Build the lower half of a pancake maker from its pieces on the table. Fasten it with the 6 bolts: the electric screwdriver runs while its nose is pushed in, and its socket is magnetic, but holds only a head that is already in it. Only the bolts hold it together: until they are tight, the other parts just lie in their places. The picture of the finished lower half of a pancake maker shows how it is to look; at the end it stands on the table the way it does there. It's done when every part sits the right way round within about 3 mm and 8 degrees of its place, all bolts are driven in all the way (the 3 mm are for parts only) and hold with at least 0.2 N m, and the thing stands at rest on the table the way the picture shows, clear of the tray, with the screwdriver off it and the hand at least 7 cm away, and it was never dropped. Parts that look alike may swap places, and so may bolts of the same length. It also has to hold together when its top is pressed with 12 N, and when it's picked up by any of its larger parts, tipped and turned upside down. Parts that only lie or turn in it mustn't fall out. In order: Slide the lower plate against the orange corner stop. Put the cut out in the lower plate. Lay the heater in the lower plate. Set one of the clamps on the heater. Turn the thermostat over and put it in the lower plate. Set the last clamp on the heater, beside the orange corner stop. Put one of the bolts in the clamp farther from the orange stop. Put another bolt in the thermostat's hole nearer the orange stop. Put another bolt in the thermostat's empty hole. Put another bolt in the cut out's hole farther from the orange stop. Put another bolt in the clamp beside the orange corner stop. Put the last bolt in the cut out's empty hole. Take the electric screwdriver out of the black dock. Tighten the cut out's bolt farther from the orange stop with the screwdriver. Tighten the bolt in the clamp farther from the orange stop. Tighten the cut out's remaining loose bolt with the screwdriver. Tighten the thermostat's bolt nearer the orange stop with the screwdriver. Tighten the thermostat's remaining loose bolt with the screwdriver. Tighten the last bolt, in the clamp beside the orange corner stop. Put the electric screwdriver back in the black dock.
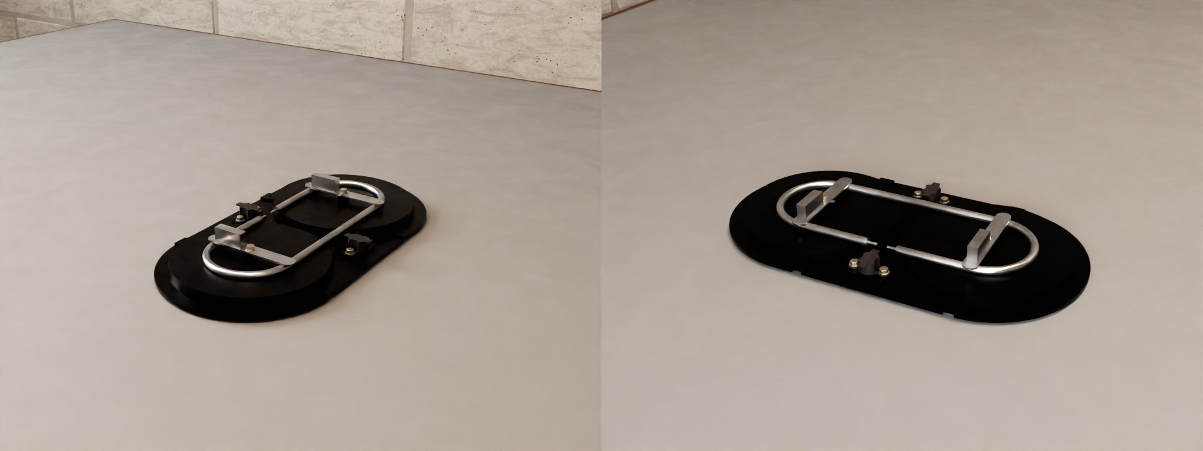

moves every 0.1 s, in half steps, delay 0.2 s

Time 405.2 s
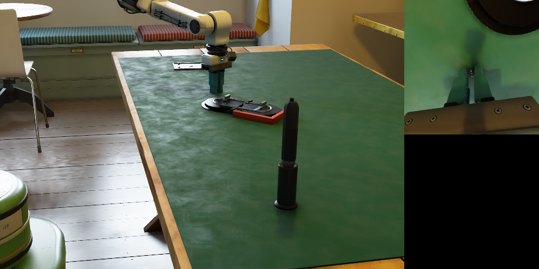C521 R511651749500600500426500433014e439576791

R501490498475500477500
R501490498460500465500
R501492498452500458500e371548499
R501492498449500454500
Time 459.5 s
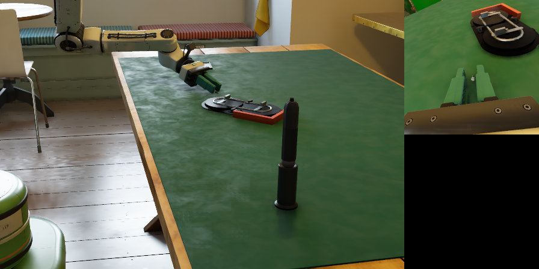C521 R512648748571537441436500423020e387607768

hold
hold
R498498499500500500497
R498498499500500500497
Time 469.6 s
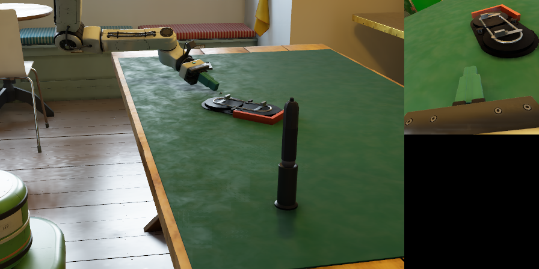C521 R511646748571539441436500424000e387606770

R501492496538512540500e556452560
R503496497543512543500
R505498498548514542500
R504498501547518540500
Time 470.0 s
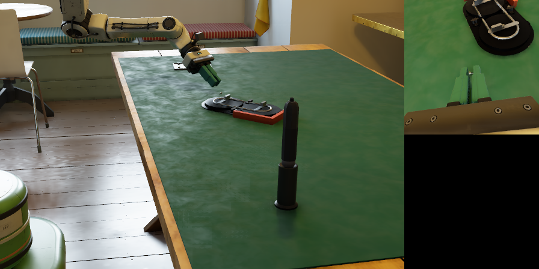C521 R511643748555564446430499428013e393597782

R504496500541526533500
R503498499535536526500
R501498496528548517500
R501498498520556510500
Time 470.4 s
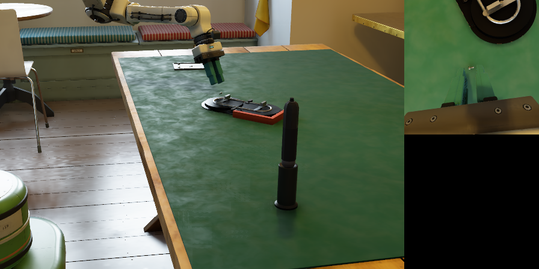C521 R512643748527590466421500438019e414584792

R503500499515562506500
R504500500516566504500e559460502
R504500500514566501500
R503500499514566501500
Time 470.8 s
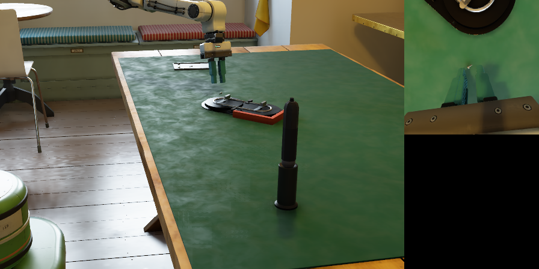C521 R513643747507596475404500473019e430573796

R503502499513566499500
R504504500514566497500
R503508499515564495500
R503512497516564493500
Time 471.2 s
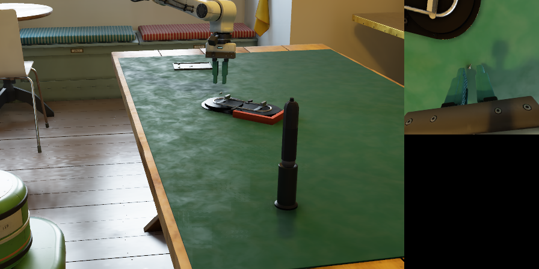C521 R514643747497599484402500521019e441565795

R503516497512558492500e518492492
R505514498510548491500
R503510497507534492500
R501506496504522495500
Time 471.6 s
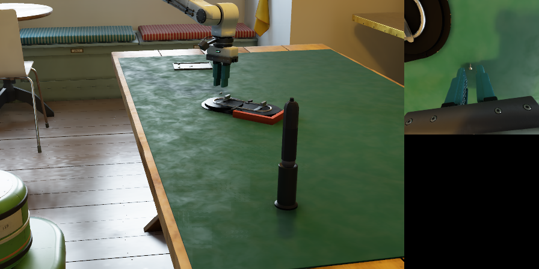C521 R515645747497600496421500561019e448561794

R500502500
hold
hold
R500500500
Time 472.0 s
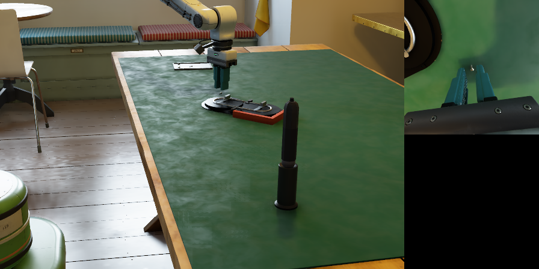C521 R515647746500600500433500575019e449560793

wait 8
R500500500502500501497
hold
R500502500
R500506500
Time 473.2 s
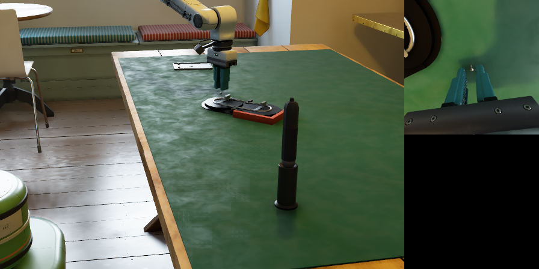C521 R515647746500600500433500574019e449560793

R499510497
R501514498500498500497
R501514498
R500514500
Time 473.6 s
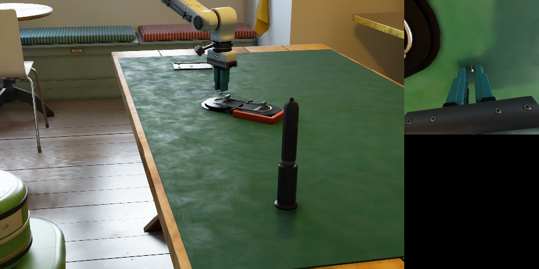C521 R515648746499600501433499574016e449561793

R500510500
R500506500
hold
R498500499500500500503
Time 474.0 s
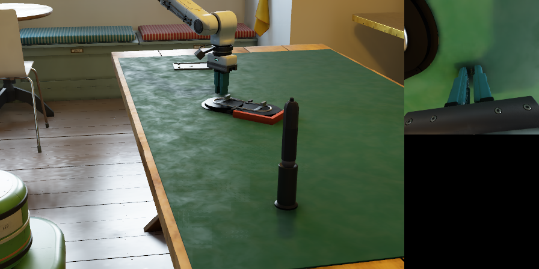C521 R515651746499600501432499574013e449563792

hold
hold
hold
R500500500500500500503
R500500500500500500497
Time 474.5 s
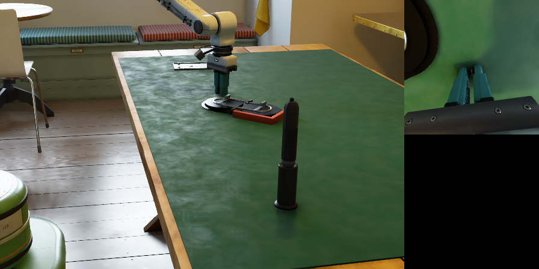C521 R515651746499600501432499574014e449563792

hold
hold
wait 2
R500498500500500500497
hold
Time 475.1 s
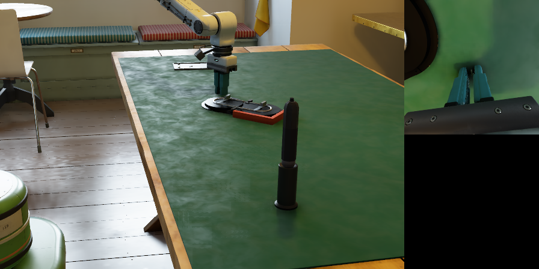C521 R515652746499600500432499574013e449563792

R500500500500500500497
R500500500
hold
hold
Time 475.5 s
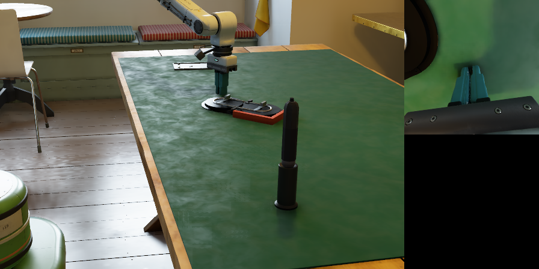C521 R515651746499600500432499574006e449563792

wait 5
R500496500
R498490499
R498482499501498498500
R497476501501494498500
R497474501500484500500
R497476501500472500500
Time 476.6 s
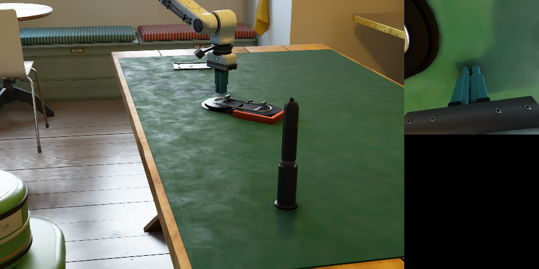C521 R515649746500600501432500573006e449561793

R497484503500456500500e485516505
R494494504500442500500
R494500504500434500500
R494502504500432500500
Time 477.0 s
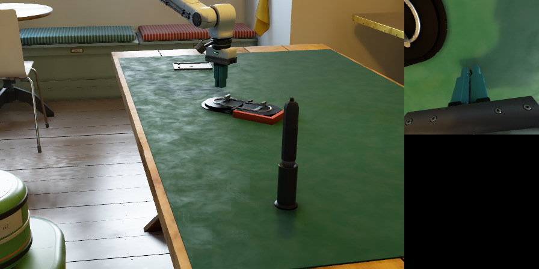C521 R514645747500600501419500559006e447562794

R495504502500430500500
R495504502500428500500e478538491
R494504504500428500500
R493504506500430500500
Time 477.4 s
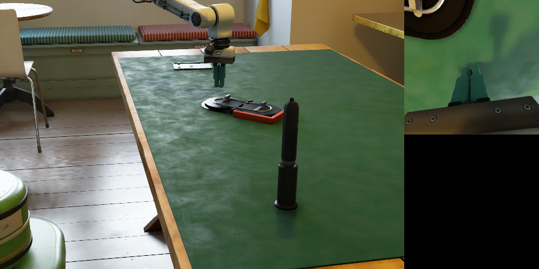C521 R513646748500600501400500507006e442570793

R494504504500432500500
R494504504500434500500
R494508504500442500500
R495512502500454500500e483532489
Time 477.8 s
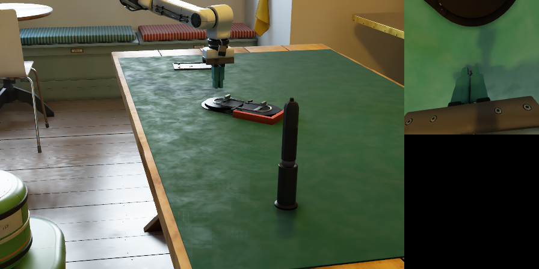C521 R512646748500600500407500464006e439575792

R495516502500470500500
R497516501501486498500
R498514499501494498500
R500510500
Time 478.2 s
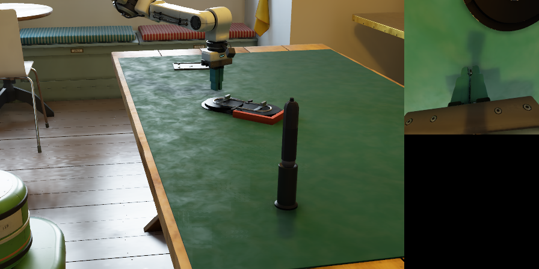C521 R511649749500600500424500435006e436581789

R500506500
hold
hold
hold
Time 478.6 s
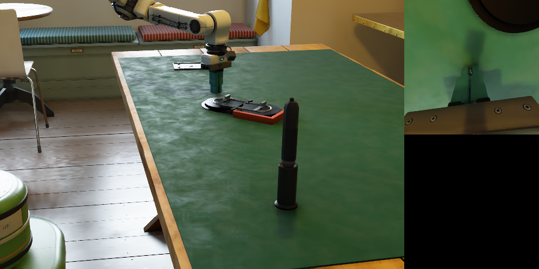C521 R511651749500600500426500432006e435582789

hold
R498500499499500502508
hold
hold
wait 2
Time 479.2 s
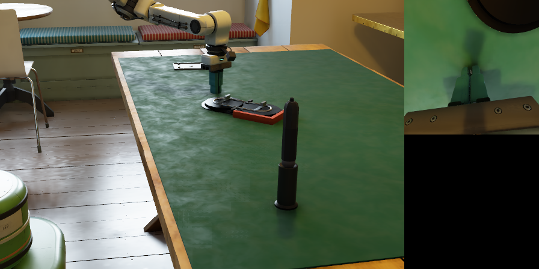C521 R511651749500600500426500433006e435582789

hold
hold
hold
hold
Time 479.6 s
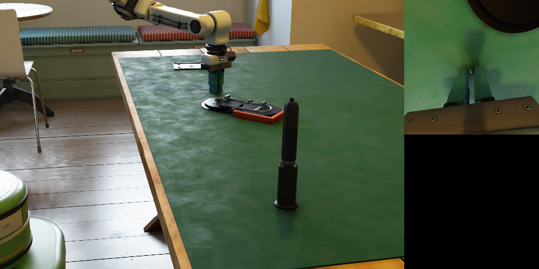C521 R511651749500600500426500433014e435582789

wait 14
R500498500499500497500
R502494501494500493500
R500492500485500488508
R501492498472500474500
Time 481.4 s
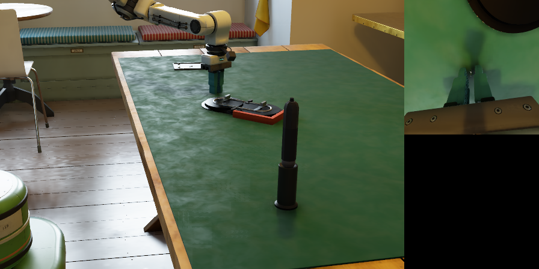C521 R511651749501600499426500433014e434582789

R501492496459502463500
R501492498450502457500
R501492498449500454500e381546475
R503492497447500454500
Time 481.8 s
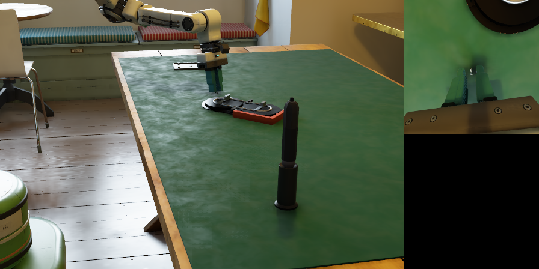C521 R511650749517597481426500433022e421586790

R503492497447500454500
R503494499449500454500e432542459
R501494498450500457500
R501494498460500465500
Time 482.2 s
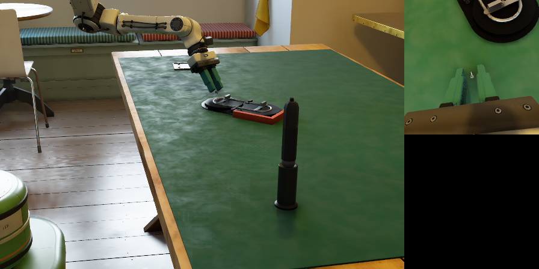C521 R511649748545573449425500433022e400594784

R502494501472500474500
R501496498484500485500
hold
hold
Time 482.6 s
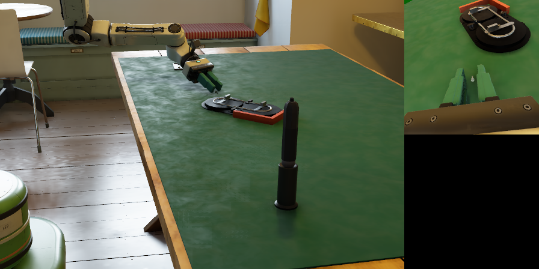C521 R512647748561542433426500433022e393603776

hold
hold
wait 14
R499502504497498497500
R499504504
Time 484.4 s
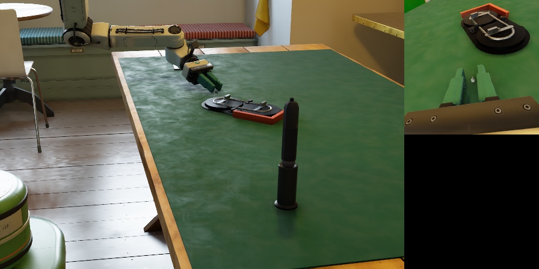C521 R512647748562539432426500433022e393604774

hold
R499500502498498499500
hold
hold
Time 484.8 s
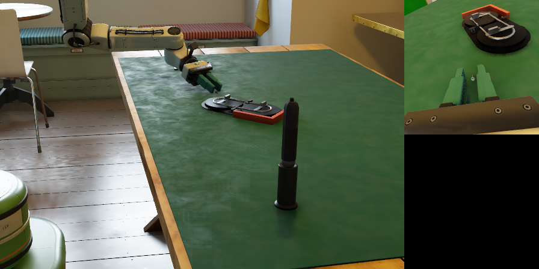C521 R512648748563537432426500432022e393604773

hold
hold
hold
R499500497
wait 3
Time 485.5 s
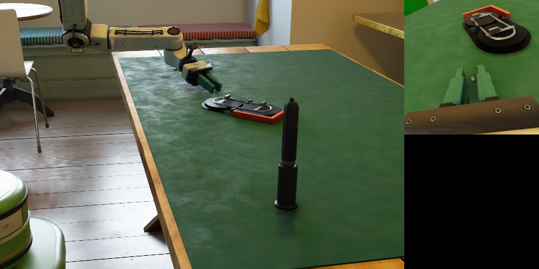C521 R511648748563537432427500432022e392605773

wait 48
R500498500500500500497
R500498500500500500496
R500500500502500501509
R500500500
R500500500500500500497
hold
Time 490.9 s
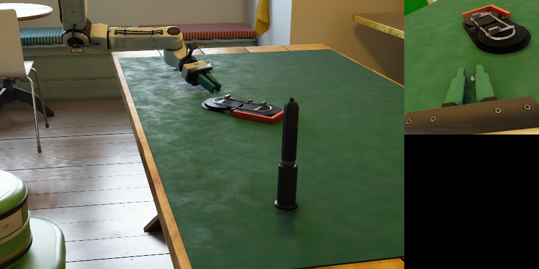C521 R511648748563537432427500432018e392604773

R500500500500500500497
hold
R500498500500500500497
hold
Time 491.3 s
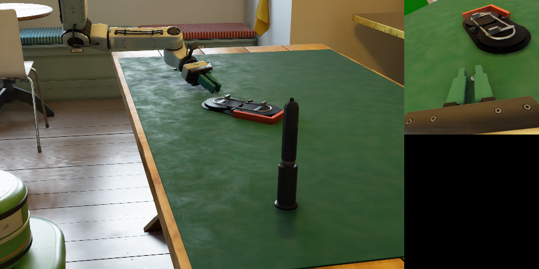C521 R511648748563537432427500432015e392605773

hold
R500500500500500500497
hold
R500500500500500500497
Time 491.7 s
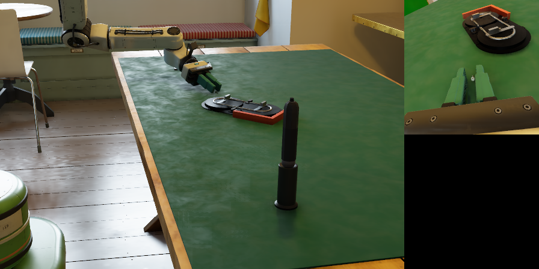C521 R511648748563537432427500432018e392604773

hold
hold
hold
R500500500500500500497
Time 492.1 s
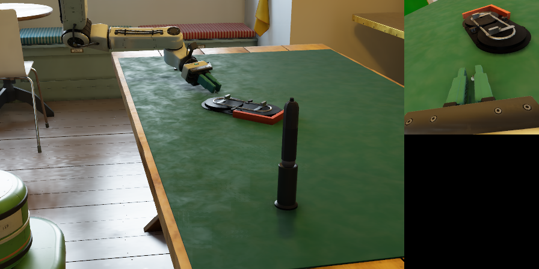C521 R511648748563537432427500432014e392604773

hold
R501498498500500500497
hold
R498500499
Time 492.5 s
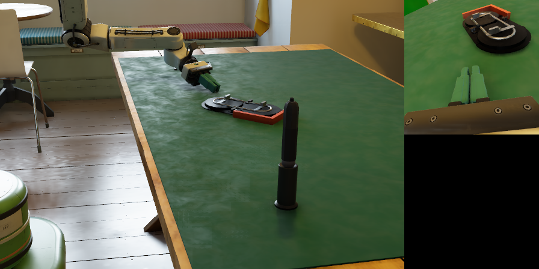C521 R512648748563537432427500432005e392605773

hold
hold
R500498500500500500509
hold
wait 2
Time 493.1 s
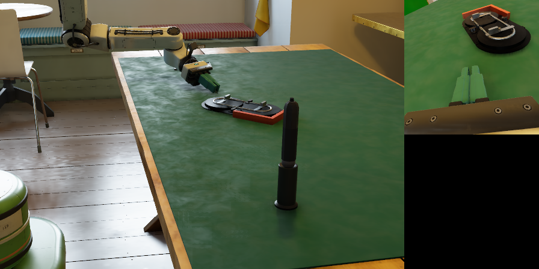C521 R511648748563537432427500432005e392604773

hold
R500500500500500500509
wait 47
R500500500500500500504
R500496500
R501490498
R501480498502500501500
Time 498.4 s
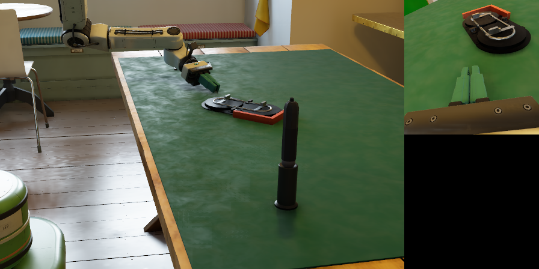C521 R511648748563537432427500432005e392604773

R500472496505502504500
R502468490513506511500e507472533
R503468482522512519500
R504472474536516529500
